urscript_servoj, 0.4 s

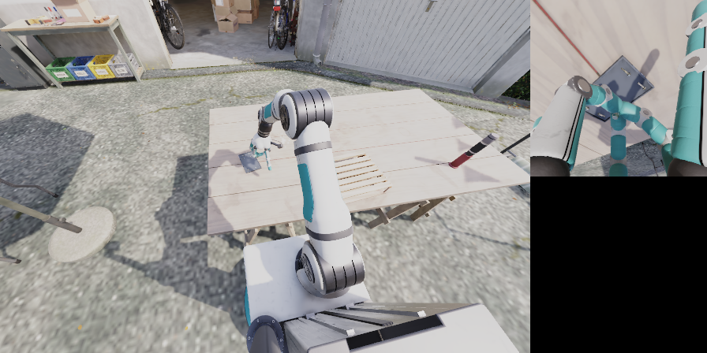R joints -4 45 86 14 50 -99, 664 87 845, -2 18 -98, -7 98 18, 0, tips 0 -6 131, 104 -34 137, 4 5 132, -4 6 132, -97 -32 141. Torso joints 637. Base. Head -11 55. Camera 14 174 1573, 57 -11 -82, -18 -98 0
servoj([-0.0657, 0.7801, 1.5005, 0.2432, 0.8795, -1.7345])
rq_move(255)
set_thumb([0.000, -0.006, 0.131])
set_index([0.104, -0.034, 0.137])
set_middle([0.004, 0.005, 0.132])
set_ring([-0.004, 0.006, 0.132])
set_little([-0.097, -0.032, 0.141])
set_torso([0.637])
set_base([0.000, 0.000, 0.0000])
set_head([-0.1851, 0.9540])

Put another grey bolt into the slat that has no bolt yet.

servoj([-0.1276, 0.9360, 1.3781, 0.2834, 0.8292, -1.7090])
rq_move(254)
set_thumb([0.000, -0.005, 0.130])
set_index([0.103, -0.033, 0.137])
set_middle([0.004, 0.004, 0.132])
set_ring([-0.002, 0.002, 0.129])
set_base([0.000, 0.000, -0.0001])
